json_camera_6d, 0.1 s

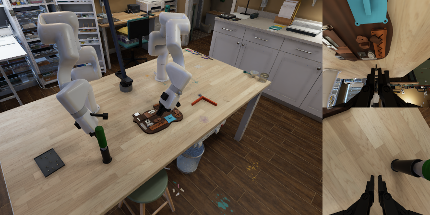R -328 140 965, 38 75 54, 14 53 -83, 8. L -4 27 1100, -53 80 27, 50 56 -66, 6. Camera 826, 2 -78 -63
{"right": {"position": [-0.328, 0.140, 0.965], "rotation": [0.915, -0.391, -0.100, 0.137, 0.534, -0.834], "gripper": 0.008}, "left": {"position": [-0.004, 0.027, 1.100], "rotation": [0.682, 0.216, 0.699, 0.502, 0.557, -0.662], "gripper": 0.006}}

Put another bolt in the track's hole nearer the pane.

{"right": {"position": [-0.371, 0.165, 0.946], "rotation": [0.968, -0.244, -0.062, 0.077, 0.522, -0.849], "gripper": 0.009}, "left": {"position": [0.041, 0.025, 1.124], "rotation": [0.694, 0.147, 0.704, 0.539, 0.542, -0.645], "gripper": 0.000}}
